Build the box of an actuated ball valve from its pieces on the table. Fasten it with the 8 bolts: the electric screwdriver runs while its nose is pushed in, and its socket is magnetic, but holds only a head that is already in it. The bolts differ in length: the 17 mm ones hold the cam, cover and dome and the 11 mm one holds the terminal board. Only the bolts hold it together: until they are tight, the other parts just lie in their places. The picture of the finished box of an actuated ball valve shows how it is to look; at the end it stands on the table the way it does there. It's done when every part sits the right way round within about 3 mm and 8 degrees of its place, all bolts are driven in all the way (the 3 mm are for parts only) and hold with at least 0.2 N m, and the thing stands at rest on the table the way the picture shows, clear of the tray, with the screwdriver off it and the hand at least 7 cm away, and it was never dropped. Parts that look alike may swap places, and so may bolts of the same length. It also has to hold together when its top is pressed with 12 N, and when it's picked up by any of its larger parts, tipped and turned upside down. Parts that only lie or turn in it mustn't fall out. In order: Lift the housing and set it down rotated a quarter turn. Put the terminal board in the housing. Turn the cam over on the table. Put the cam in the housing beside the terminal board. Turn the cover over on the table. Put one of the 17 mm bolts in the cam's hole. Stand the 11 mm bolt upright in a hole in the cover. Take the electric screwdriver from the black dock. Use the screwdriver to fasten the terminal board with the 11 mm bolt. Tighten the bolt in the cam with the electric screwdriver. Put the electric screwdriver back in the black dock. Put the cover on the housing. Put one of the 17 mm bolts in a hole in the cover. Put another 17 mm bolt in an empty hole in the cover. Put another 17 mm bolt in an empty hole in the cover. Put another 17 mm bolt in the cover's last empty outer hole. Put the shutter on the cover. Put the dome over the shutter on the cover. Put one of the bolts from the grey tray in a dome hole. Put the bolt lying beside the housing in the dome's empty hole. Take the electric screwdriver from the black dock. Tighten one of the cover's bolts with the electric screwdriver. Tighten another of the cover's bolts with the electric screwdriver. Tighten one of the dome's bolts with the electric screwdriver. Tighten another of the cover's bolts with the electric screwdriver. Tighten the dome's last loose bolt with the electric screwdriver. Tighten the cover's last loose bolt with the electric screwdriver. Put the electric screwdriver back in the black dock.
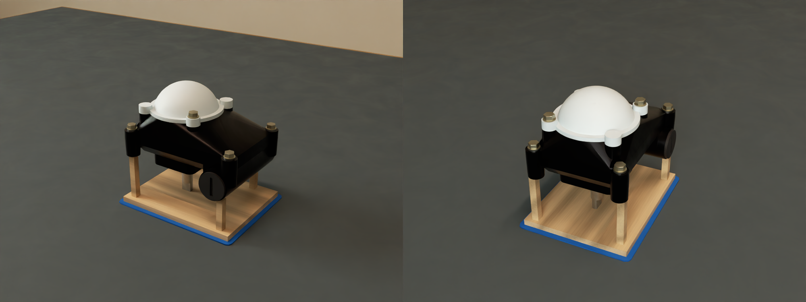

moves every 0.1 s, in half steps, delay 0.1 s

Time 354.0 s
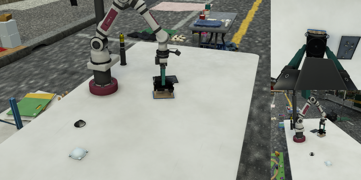C528 R530673594496600498495502600067

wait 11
R500500500
hold
R500504500
R500506498502500500500
R500506498
R500508500
R500510500498500500500
R502512500
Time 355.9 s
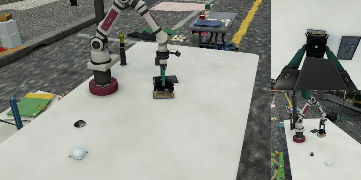C528 R530675594496600499495501600067

R502510500
R502508500
R502506500
R502506500
hold
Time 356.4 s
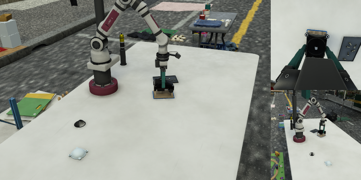C528 R530677594496600498495502600067

R502502500
hold
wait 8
R502502500500500500514
R502502500500500500505
hold
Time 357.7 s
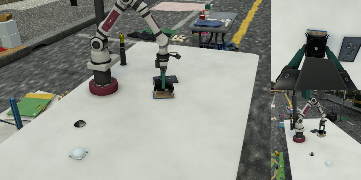C528 R530678594496600498494502600071

hold
R500490500
R498470500
R498454500
R502446500
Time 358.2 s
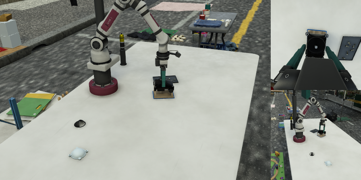C528 R530674594496600498494502600072

R504452500
R502474500
hold
R500500500
hold
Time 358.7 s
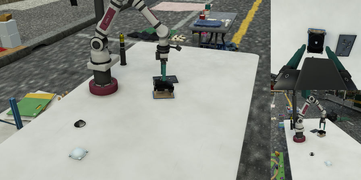C528 R530667594496600498494502600072

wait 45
R500500504500498500500
R503498512
R508496526500494502460
R517494545500490506460
R522498563501488508460
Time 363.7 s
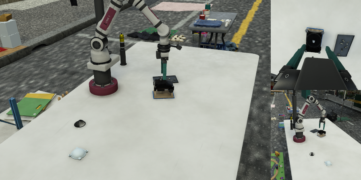C528 R531666597496600498492502600072

R528508582501486510460
R531518596501484510460
R533528602501486510473
R533538600501488510500
R533548592501488508500
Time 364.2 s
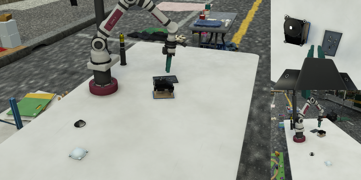C528 R539670620486599495479502598012

R530556584500490506500
R525560570500492506500
R518558555500494504500
R511550537500496502500
R506540522
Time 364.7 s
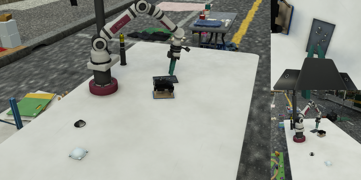C528 R546684639479597492471502596012

R503528510
R500516502
R498508498
hold
R500500500
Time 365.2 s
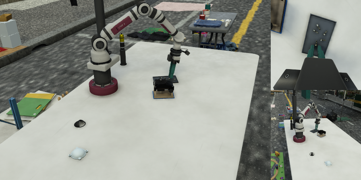C528 R546689640479598492471501596012

hold
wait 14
R500500502500496500500
hold
R500502502
R500502500500498500500
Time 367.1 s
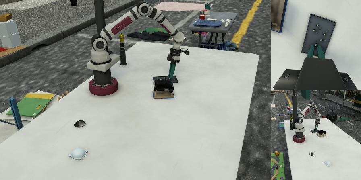C528 R546689641480598492469501595012

R500500500
hold
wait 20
R498502500
R496504500500502500500
R496506500
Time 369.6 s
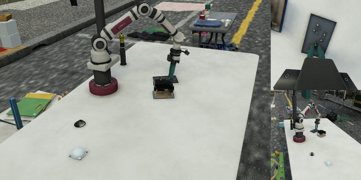C528 R546690641480598492468501595012

R498508500
R498510500
R500510500
R500508498
R502506498
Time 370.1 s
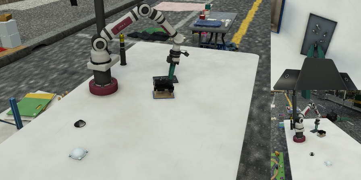C528 R545692641480598492469501595012

R500504500
R500500500
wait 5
R500500500500500500488
hold
hold
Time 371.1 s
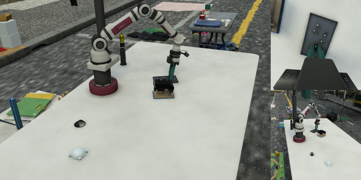C528 R545692640480598492469501595012

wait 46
R500498500
R502492500
R502482498502498502500
R499470490504496506500
R492456478511490511500
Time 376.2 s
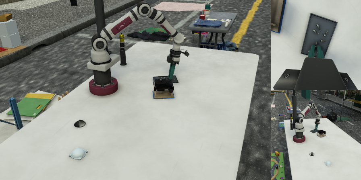C528 R545691640479598493469501595008

R480442465521484519500
R469432454532480522500
R460428447544478523500
R456430441555478516500
R456438439565482507500
